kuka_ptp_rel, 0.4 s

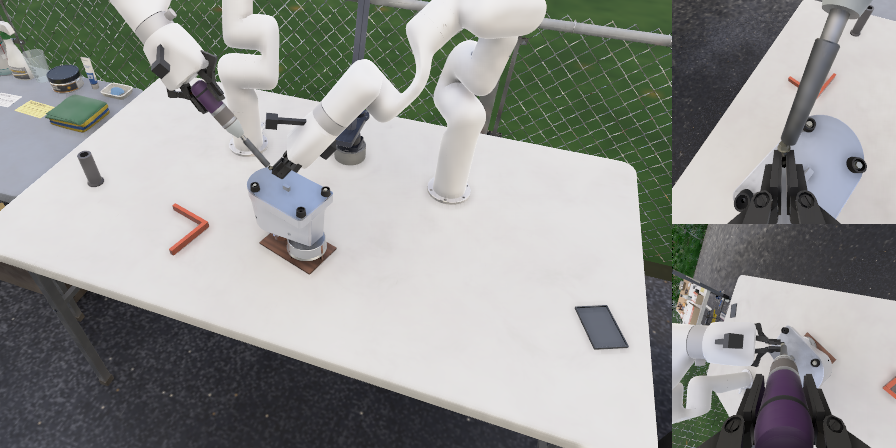R joints 11 -23 -7 118 41 74 -23, 457 -168 440, 17 68 -71, 38 -71 -59, 37. L joints 55 -14 -16 137 35 23 -55, 446 -11 287, 28 -60 -75, -91 -42 0, 4. Camera 1255 409 1010, -66 -24 -71, -34 94 0

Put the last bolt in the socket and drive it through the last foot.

R: GRIP(0.0)
L: PTP_REL {A1 -0.26, A2 -0.19, A3 0.83, A4 -0.28, A5 -0.94, A6 0.17, A7 1.49}
L: GRIP(0.0)
